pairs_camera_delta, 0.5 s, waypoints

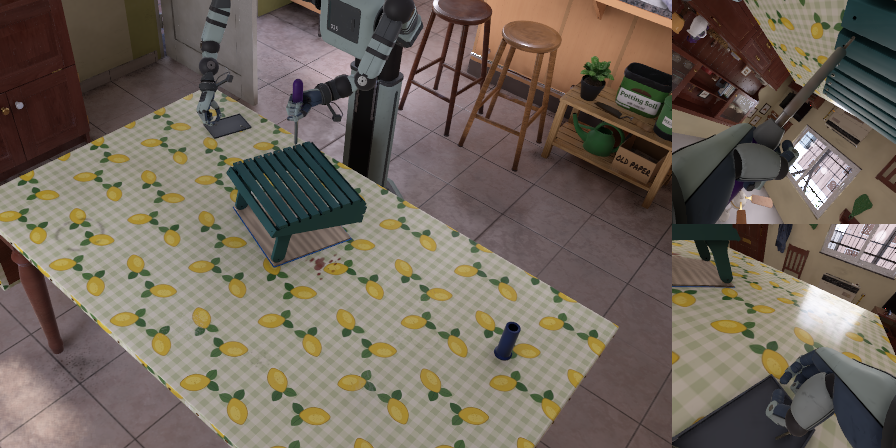R -428 -358 2392, 38 79 48, -57 61 -55, 3, tips 14 28 90, 15 51 92, 5 36 62, -8 34 55. L -131 -311 1954, -36 69 -63, 93 24 -26, 0, tips 30 -53 87, 17 -30 59, 5 -29 58, -8 -27 54. Base. Camera 1449, 7 -72 -69

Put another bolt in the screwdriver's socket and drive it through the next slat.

R: position x=+0 y=+0 z=+0 rotation rx=+0.0 ry=+0.0 rz=+0.0 grip=-1 thumb thumb_x=+0 thumb_y=+0 thumb_z=+1 index index_x=+0 index_y=+0 index_z=+0 middle middle_x=+0 middle_y=+0 middle_z=-1 ring ring_x=+0 ring_y=+0 ring_z=+1 | L: position x=-10 y=+0 z=-1 rotation rx=+0.2 ry=+0.1 rz=+0.0 thumb thumb_x=-1 thumb_y=-1 thumb_z=-1 index index_x=+1 index_y=-8 index_z=-10 middle middle_x=+0 middle_y=-9 middle_z=-8 ring ring_x=-1 ring_y=-9 ring_z=-11 | base forward=+0 left=+0 turn_left=+0.0
